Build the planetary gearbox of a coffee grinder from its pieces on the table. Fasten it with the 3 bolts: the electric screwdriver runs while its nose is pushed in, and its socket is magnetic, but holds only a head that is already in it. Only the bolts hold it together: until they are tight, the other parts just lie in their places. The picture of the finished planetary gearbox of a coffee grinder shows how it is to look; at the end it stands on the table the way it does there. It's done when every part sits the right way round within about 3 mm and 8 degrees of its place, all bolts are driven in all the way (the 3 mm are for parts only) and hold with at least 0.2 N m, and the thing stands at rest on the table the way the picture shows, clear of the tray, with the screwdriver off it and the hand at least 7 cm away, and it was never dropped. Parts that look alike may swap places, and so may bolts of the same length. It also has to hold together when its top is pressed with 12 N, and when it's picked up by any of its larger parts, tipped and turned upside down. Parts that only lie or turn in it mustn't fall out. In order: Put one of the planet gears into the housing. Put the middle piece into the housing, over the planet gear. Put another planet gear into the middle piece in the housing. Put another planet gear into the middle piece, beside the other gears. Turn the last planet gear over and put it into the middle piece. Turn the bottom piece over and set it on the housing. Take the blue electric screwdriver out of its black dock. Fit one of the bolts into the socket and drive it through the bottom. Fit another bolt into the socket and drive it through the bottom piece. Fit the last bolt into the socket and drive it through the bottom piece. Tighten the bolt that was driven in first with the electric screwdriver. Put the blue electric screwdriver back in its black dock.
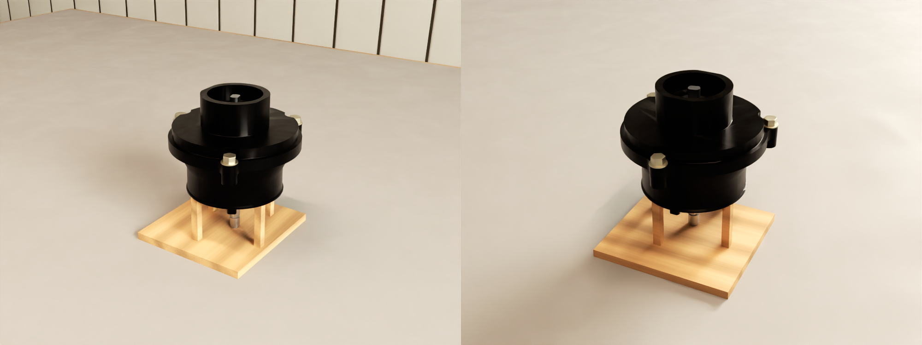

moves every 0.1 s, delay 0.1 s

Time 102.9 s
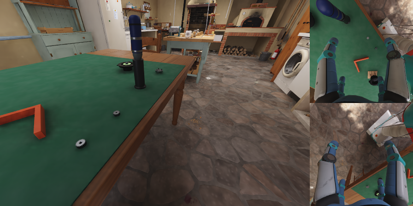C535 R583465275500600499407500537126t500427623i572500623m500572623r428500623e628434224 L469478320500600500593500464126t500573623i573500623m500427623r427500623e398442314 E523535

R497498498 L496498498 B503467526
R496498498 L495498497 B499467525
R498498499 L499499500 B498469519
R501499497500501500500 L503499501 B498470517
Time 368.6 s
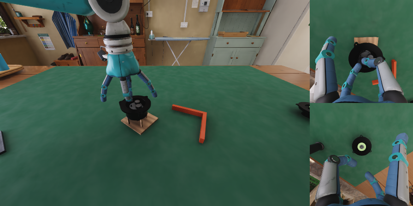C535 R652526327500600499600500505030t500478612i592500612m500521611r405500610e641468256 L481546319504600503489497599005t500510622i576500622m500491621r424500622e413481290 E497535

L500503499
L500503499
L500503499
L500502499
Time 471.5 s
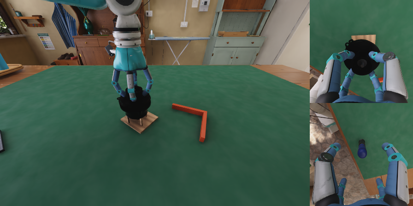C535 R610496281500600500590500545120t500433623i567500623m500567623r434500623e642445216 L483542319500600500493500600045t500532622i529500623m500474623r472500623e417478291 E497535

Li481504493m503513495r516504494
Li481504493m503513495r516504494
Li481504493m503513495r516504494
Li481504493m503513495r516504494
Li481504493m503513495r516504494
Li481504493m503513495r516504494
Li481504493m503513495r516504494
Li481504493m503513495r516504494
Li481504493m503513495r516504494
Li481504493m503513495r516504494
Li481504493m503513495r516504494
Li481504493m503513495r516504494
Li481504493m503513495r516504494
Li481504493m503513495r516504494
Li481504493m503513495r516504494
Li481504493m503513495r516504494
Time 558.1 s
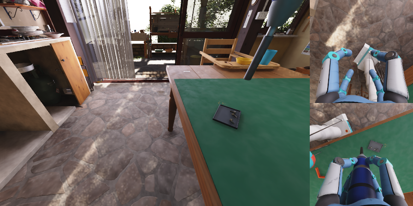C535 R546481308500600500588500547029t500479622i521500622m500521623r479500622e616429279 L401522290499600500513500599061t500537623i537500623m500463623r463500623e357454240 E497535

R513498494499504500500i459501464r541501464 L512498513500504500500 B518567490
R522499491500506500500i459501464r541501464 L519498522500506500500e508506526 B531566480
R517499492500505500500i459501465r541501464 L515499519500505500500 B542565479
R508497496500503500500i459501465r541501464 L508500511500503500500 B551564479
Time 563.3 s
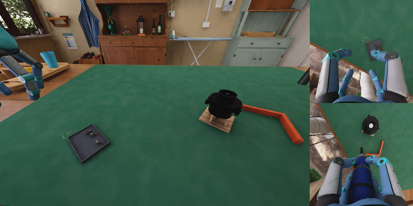C536 R574486304500600500593500537028t500479622i521500622m500521623r479500622e632436260 L428527303499600500524500597061t500537623i537500623m500463623r463500623e367464266 E497535

R493497504i459502464m501457464r541502464 L494498493
R496498503500498500500i459502464m501457464r541502464 L496498495500499500500
R498498502i459502464m501457464r541502464 L498499497
Ri459502464m501457464r541502464 L499499498500499500500
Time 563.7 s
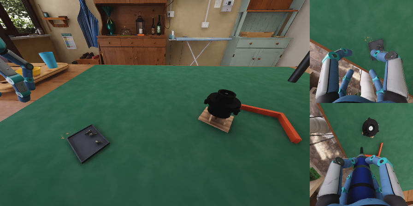C535 R574487302501600499591500542028t500479622i521500622m500521623r479500622e633437261 L428528294500600500520500598061t500537623i537500623m500463623r463500623e368465256 E497535

R499497499i459502464m501457464r541502464
Ri459502464m501457464r541502464
Ri459502464m501457464r541502464 L500498499
Ri459502464m501457464r541502464
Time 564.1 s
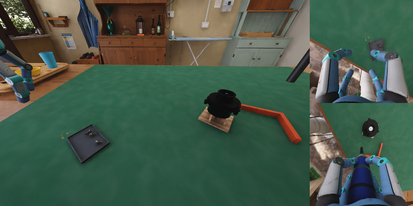C535 R574487302501600499591500542028t500479622i521500622m500521623r479500622e633437261 L428529294500600500519500598061t500537623i537500623m500463623r463500623e368465255 E497535

Ri459502464m501457464r541502464
Ri459502464m501457464r541502464 L500499499 B500500500
Ri459502464m501457464r541502464
Rt500530480i459502465m501457464r541502465 E506495
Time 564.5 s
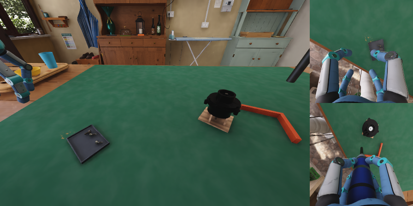C535 R574487302501600500591500542028t500479622i521500622m500521623r479500622e633437261 L428529294500600500519500598061t500537623i537500623m500463623r463500623e368465255 E497535

Ri459502465m501457464r541502465 E514487
Ri459502465m501457464r541502465 E516484
Ri459502464m501457464r541502464
Ri459502465m501457464r541502465
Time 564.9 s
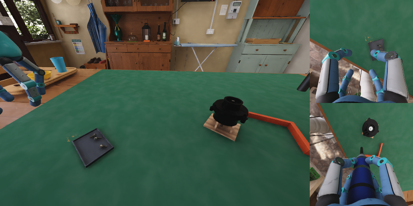C534 R575486304500600499593500537028t500479622i521500622m500521623r479500622e631437259 L429528303500600500525500597061t500537623i537500623m500463623r463500623e366464268 E500532

Ri459502465m501457464r541502465
Ri459502465m501457464r541502465
Ri459502465m501457464r541502465
Ri459502465m501457464r541502465
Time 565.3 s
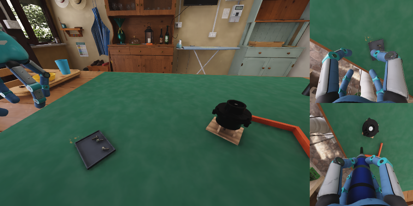C532 R576487302500600499594500535028t500479622i521500622m500521623r479500622e632437256 L430528305500600500526500596061t500537623i537500623m500463623r463500623e367465271 E500532

Ri459502465m501457464r541502465
Ri459502465m501457464r541502465
Ri459502465m501457464r541502465
Ri459502465m501457464r541502465
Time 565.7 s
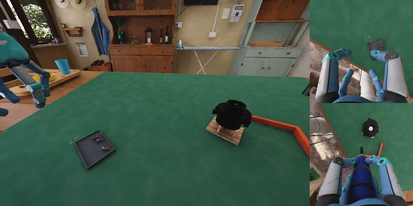C532 R576487302500600499594500535028t500479622i521500622m500521623r479500622e632437256 L430528305500600500526500596061t500537623i537500623m500463623r463500623e367465271 E500532

Ri459502465m501457464r541502465
Ri459502465m501457464r541502465
Ri459502465m501457464r541502465
Ri459502464m501457464r541502465
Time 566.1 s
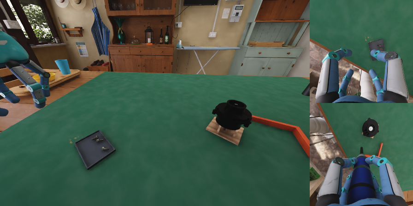C532 R576487302500600499594500535028t500479622i521500622m500521623r479500622e632437256 L430528305500600500526500596061t500537623i537500623m500463623r463500623e367465271 E500532

Ri459502464m501457464r541502465
Ri459502464m501457464r541502465
Ri459502464m501457464r541502465
Ri459502464m501457464r541502465
Ri459502464m501457464r541502465
Ri459502464m501457464r541502465
Ri459502464m501457464r541502465
Ri459502464m501457464r541502465
Ri459502464m501457464r541502465
Ri459502464m501457464r541502465
Ri459502464m501457464r541502465
Ri459502464m501457464r541502465
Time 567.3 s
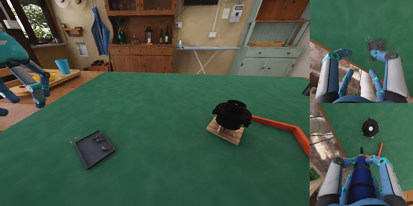C532 R576487302500600499594500535028t500479622i521500622m500521623r479500622e632437256 L430528305500600500526500596061t500537623i537500623m500463623r463500623e367465271 E500532

Ri459502464m501457464r541502465
Ri459502464m501457464r541502465
Ri459502464m501457464r541502465
Ri459502464m501457464r541502465
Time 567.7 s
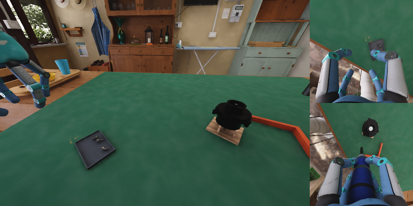C532 R576487302500600499594500535028t500479622i521500622m500521623r479500622e632437256 L430528305500600500526500596061t500537623i537500623m500463623r463500623e367465271 E500532

Ri459502464m501457463r541502465
Ri459502464m501457463r541502465
Ri459502464m501457463r541502465
Ri459502464m501457463r541502465
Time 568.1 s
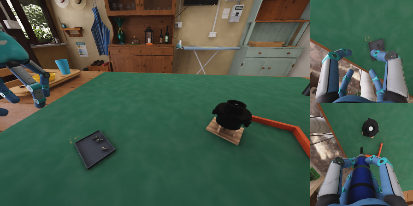C532 R576487302500600499594500535028t500479622i521500622m500521623r479500622e632437256 L430528305500600500526500596061t500537623i537500623m500463623r463500623e367465271 E500532

Ri459502464m501457463r541502465
Ri459502464m501457463r541502465
Ri459502464m501457463r541502465
Ri459502464m501457463r541502465
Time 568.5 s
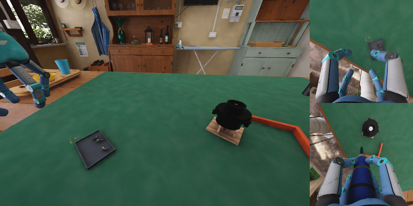C532 R576487302500600499594500535028t500479622i521500622m500521623r479500622e632437256 L430528305500600500526500596061t500537623i537500623m500463623r463500623e367465271 E500532

Ri459502464m501457463r541502465
Ri459502464m501457463r541502465
Ri459502464m501457463r541502465
Ri459502464m501457463r541502465
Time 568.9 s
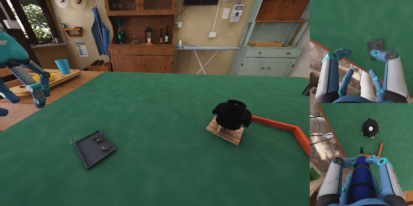C532 R576487302500600499594500535028t500479622i521500622m500521623r479500622e632437256 L430528305500600500526500596061t500537623i537500623m500463623r463500623e367465271 E500532

Ri459502464m501457463r541502465
Ri459502464m501457463r541502465
Ri459502464m501457463r541502465
Ri459502464m501457463r541502465
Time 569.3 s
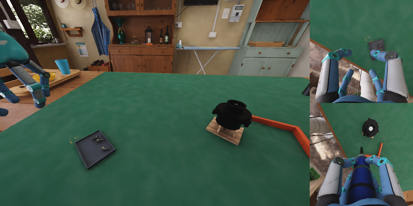C532 R576487302500600499594500535028t500479622i521500622m500521623r479500622e632437256 L430528305500600500526500596061t500537623i537500623m500463623r463500623e367465271 E500532

Ri459502464m501457463r541502465
Ri459502464m501457463r541502465
Ri459502464m501457463r541502465
Ri459502464m501457463r541502465
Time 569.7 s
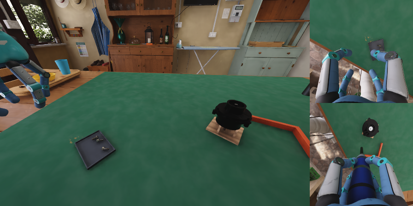C532 R576487302500600499594500535028t500479622i521500622m500521623r479500622e632437256 L430528305500600500526500596061t500537623i537500623m500463623r463500623e367465271 E500532

Ri459502464m501457463r541502465
Ri459502464m501457463r541502465
Ri459502464m501457463r541502465
Ri459502464m501456463r541502465
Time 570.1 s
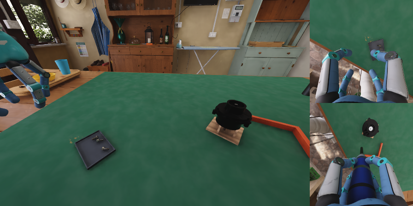C532 R576487302500600499594500535028t500479622i521500622m500521623r479500622e632437256 L430528305500600500526500596061t500537623i537500623m500463623r463500623e367465271 E500532

Ri459502464m501456463r541502465
Ri459502464m501457463r540502465
Ri459502464m501457463r540502465
Ri459502464m501457463r540502465
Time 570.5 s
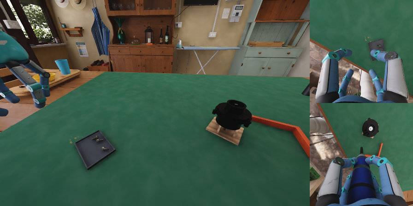C532 R576487302500600499594500535028t500479622i521500622m500521623r479500622e632437256 L430528305500600500526500596061t500537623i537500623m500463623r463500623e367465271 E500532

Ri459502464m501457463r540502465
Ri459502464m501457463r540502465
Ri459502464m501457463r540502465
Ri459502464m501457463r540502465
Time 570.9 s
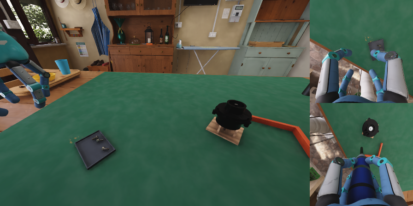C532 R576487302500600499594500535028t500479622i521500622m500521623r479500622e632437256 L430528305500600500526500596061t500537623i537500623m500463623r463500623e367465271 E500532

Ri459502464m501456463r540502465
Ri459502464m501456463r540502465
Ri459502463m501456462r540502465
Ri459502463m501456462r540502465
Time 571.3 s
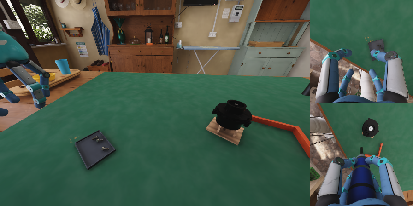C532 R576487302500600499594500535028t500479622i521500622m500521623r479500622e632437256 L430528305500600500526500596061t500537623i537500623m500463623r463500623e367465271 E500532

Ri459502463m501456462r540502465
Ri459502464m501457463r540502466
Ri459502464m502456463r540502466
Ri459502464m502456463r540502466
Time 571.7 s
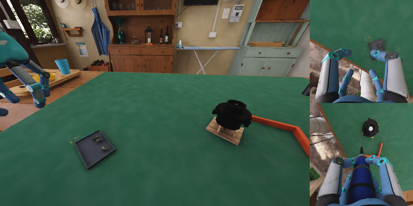C532 R576487302500600499594500535028t500479622i521500622m500521623r479500622e632437256 L430528305500600500526500596061t500537623i537500623m500463623r463500623e367465271 E500532

Ri459502463m502456462r540502465
Ri459502463m502456462r540502465
Ri459502463m502456462r540502465
Ri459502464m502456463r540502466
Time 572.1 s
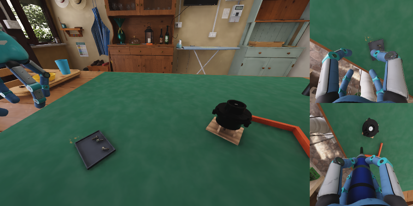C532 R576487302500600499594500535028t500479622i521500622m500521623r479500622e632437256 L430528305500600500526500596061t500537623i537500623m500463623r463500623e367465271 E500532

Ri459502464m502456463r540502466
Ri459502463m502456462r540502465
Ri459502463m502456462r540502465
Ri459502463m502456462r540502465
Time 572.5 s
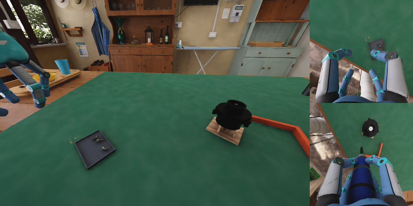C532 R576487302500600499594500535028t500479622i521500622m500521623r479500622e632437256 L430528305500600500526500596061t500537623i537500623m500463623r463500623e367465271 E500532

Ri459502464m502456463r540502466
Ri459502464m502456463r540502466
Ri459502463m502456462r540502465
Ri459502463m502456462r540502465
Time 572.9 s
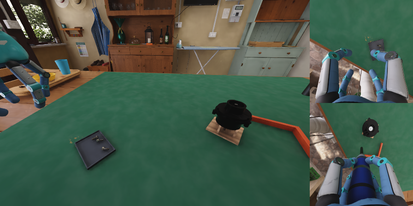C532 R576487302500600499594500535028t500479622i521500622m500521623r479500622e632437256 L430528305500600500526500596061t500537623i537500623m500463623r463500623e367465271 E500532

Ri459502463m502456462r540502465
Ri459502463m502456462r540502465
Ri459502463m502456462r540502465
Ri459502463m502456462r540502465
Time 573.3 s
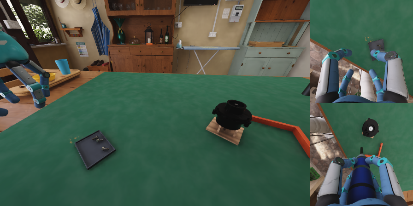C532 R576487302500600499594500535028t500479622i521500622m500521623r479500622e632437256 L430528305500600500526500596061t500537623i537500623m500463623r463500623e367465271 E500532

Ri459502463m502456462r540502465
Ri459502463m502456462r540502465
Ri459502463m502456462r540502465
Ri459502463m502456462r540502465
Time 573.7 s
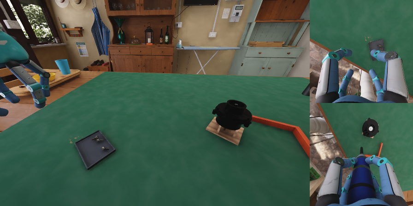C532 R576487302500600499594500535028t500479622i521500622m500521623r479500622e632437256 L430528305500600500526500596061t500537623i537500623m500463623r463500623e367465271 E500532

Ri459502463m502456462r540502465
Ri459502463m502456462r540502465
Ri459502463m502456462r540502465
Ri459502463m502456462r540502465
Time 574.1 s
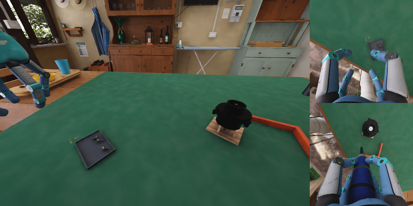C532 R576487302500600499594500535028t500479622i521500622m500521623r479500622e632437256 L430528305500600500526500596061t500537623i537500623m500463623r463500623e367465271 E500532

Ri459502463m502456462r540502465
Ri459502463m502456462r540502465
Ri459502463m502456462r540502465
Ri459502463m502456462r540502465
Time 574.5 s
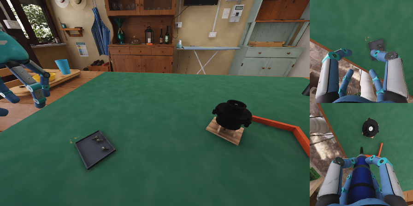C532 R576487302500600499594500535028t500479622i521500622m500521623r479500622e632437256 L430528305500600500526500596061t500537623i537500623m500463623r463500623e367465271 E500532

Ri459502463m502456462r540502465
Ri458502463m502456462r540502465
Ri458502463m502456462r540502465
Ri458502463m502456462r540502465
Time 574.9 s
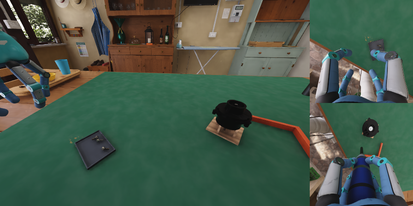C532 R576487302500600499594500535028t500479622i521500622m500521623r479500622e632437256 L430528305500600500526500596061t500537623i537500623m500463623r463500623e367465271 E500532

Ri458502463m502456462r540502465
Ri458502463m502456462r540502466
Ri458502463m502456462r540503466
Ri458502463m502456462r540503466
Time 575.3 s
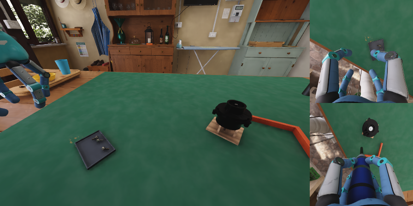C532 R576487302500600499594500535028t500479622i521500622m500521623r479500622e632437256 L430528305500600500526500596061t500537623i537500623m500463623r463500623e367465271 E500532

Ri458502463m502456462r540503466
Ri458502463m502456462r540503466
Ri458502463m502456462r540503466
Ri458502463m502456462r540503466
